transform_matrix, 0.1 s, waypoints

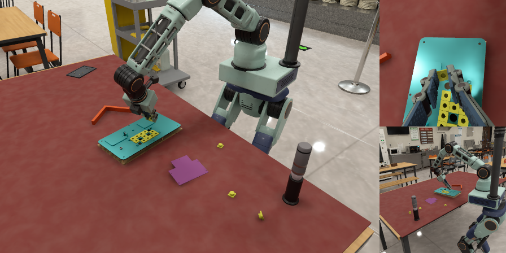R 467 -157 82, -49 -29 -82, -33 93 -13, 18. Base. Camera 1086 568 671, -63 -54 -56, -65 76 -1
matrix: -0.804 -0.334 -0.492 0.467 -0.211 0.934 -0.289 -0.157 0.556 -0.128 -0.821 0.082; gripper: 0.018
base: 0.000 0.000 0.000

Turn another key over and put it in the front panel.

matrix: -0.936 -0.169 -0.308 0.504 -0.127 0.980 -0.151 -0.139 0.328 -0.102 -0.939 0.082; gripper: 0.013
base: -0.001 0.000 0.000
